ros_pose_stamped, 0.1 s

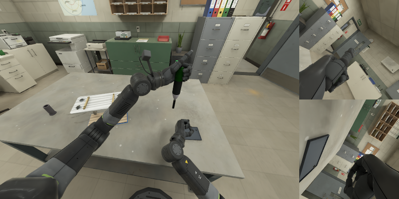R 460 -182 884, 41 -89 -20, 91 42 0, 0, tips 18 41 106, 19 54 107, 6 44 68, -10 41 61, -21 40 55. L 478 -123 1207, -21 -98 3, -97 20 -11, 0, tips 65 -95 80, 22 -36 70, 5 -37 74, -11 -34 73, -29 -44 76. Base. Head 7 38. Camera 104 11 1376, 75 10 -65, 13 -99 -1
right_pose: {position: {x: 0.4602, y: -0.1819, z: 0.8837}, orientation: {x: 0.415, y: 0.656, z: -0.340, w: 0.531}}
right_gripper: {position: 0.0000}
right_thumb: {thumb_x: 0.0178, thumb_y: 0.0411, thumb_z: 0.1057}
right_index: {index_x: 0.0189, index_y: 0.0536, index_z: 0.1074}
right_middle: {middle_x: 0.0064, middle_y: 0.0436, middle_z: 0.0685}
right_ring: {ring_x: -0.0098, ring_y: 0.0412, ring_z: 0.0614}
right_little: {little_x: -0.0215, little_y: 0.0402, little_z: 0.0550}
left_pose: {position: {x: 0.4776, y: -0.1229, z: 1.2074}, orientation: {x: 0.410, y: -0.564, z: 0.481, w: 0.532}}
left_gripper: {position: 0.0000}
left_thumb: {thumb_x: 0.0649, thumb_y: -0.0952, thumb_z: 0.0797}
left_index: {index_x: 0.0219, index_y: -0.0359, index_z: 0.0699}
left_middle: {middle_x: 0.0054, middle_y: -0.0373, middle_z: 0.0741}
left_ring: {ring_x: -0.0111, ring_y: -0.0339, ring_z: 0.0729}
left_little: {little_x: -0.0285, little_y: -0.0436, little_z: 0.0758}
base: {forward: 0.0000, left: 0.0000, turn_left: 0.000}
head: {pan: 0.129, tilt: 0.659}

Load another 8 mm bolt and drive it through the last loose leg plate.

right_pose: {position: {x: 0.4601, y: -0.1819, z: 0.8838}, orientation: {x: 0.415, y: 0.656, z: -0.340, w: 0.531}}
right_thumb: {thumb_x: 0.0178, thumb_y: 0.0417, thumb_z: 0.1048}
right_index: {index_x: 0.0189, index_y: 0.0522, index_z: 0.1064}
right_middle: {middle_x: 0.0063, middle_y: 0.0437, middle_z: 0.0687}
right_ring: {ring_x: -0.0098, ring_y: 0.0412, ring_z: 0.0616}
right_little: {little_x: -0.0208, little_y: 0.0404, little_z: 0.0544}
left_pose: {position: {x: 0.4751, y: -0.1274, z: 1.2071}, orientation: {x: 0.406, y: -0.571, z: 0.475, w: 0.532}}
left_gripper: {position: 0.0005}
left_thumb: {thumb_x: 0.0640, thumb_y: -0.0957, thumb_z: 0.0798}
left_index: {index_x: 0.0219, index_y: -0.0374, index_z: 0.0658}
left_middle: {middle_x: 0.0056, middle_y: -0.0388, middle_z: 0.0688}
left_ring: {ring_x: -0.0113, ring_y: -0.0347, ring_z: 0.0686}
left_little: {little_x: -0.0286, little_y: -0.0433, little_z: 0.0741}
